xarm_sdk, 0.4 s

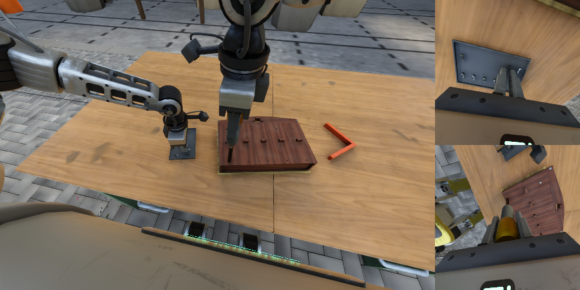R 334 22 996, 1 0 -100, 100 0 1, 34. L 386 195 782, 0 0 -100, -96 -27 0, 8. Base. Head 11 55. Camera 111 14 1230, 57 11 -82, 20 -98 0
right.set_servo_cartesian([333.9, 22.0, 995.6, 179.7, 0.1, 89.9])
right.set_gripper_position(264)
left.set_servo_cartesian([386.4, 194.8, 782.4, -179.9, 0.2, -74.5])
left.set_gripper_position(62)
base.move(0.0, 0.0, 0.0)
head.move(11.3, 54.8)

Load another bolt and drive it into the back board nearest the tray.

right.set_servo_cartesian([333.8, 21.7, 995.5, 179.7, 0.1, 89.9])
right.set_gripper_position(190)
left.set_servo_cartesian([386.7, 194.6, 776.7, -179.9, 0.2, -74.5])
left.set_gripper_position(70)
